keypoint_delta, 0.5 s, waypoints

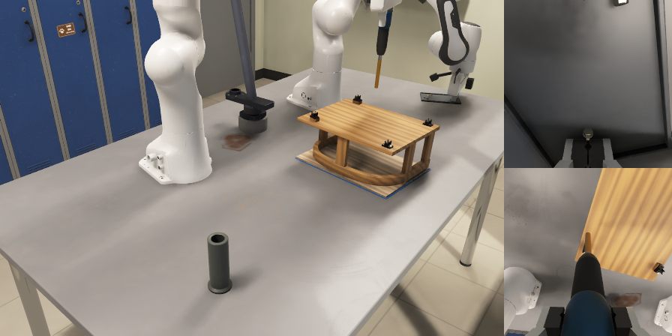R 369 234 1295, 2 100 -2, -50 0 -87, 34. L 806 604 1709, 0 100 0, 54 0 84, 2. Camera 620, 0 47 88, 100 0 0

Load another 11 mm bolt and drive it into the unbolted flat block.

R583496438485500471519500530 L500500500498500496503500504
